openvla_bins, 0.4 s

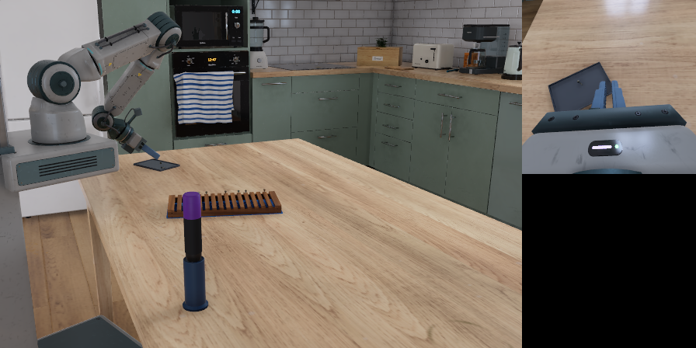R -372 -66 1946, 67 53 52, 47 24 -85, 10. Base. Camera 513, 0 -96 -27

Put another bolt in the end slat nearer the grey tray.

112 140 137 134 143 118 23 128 128 128
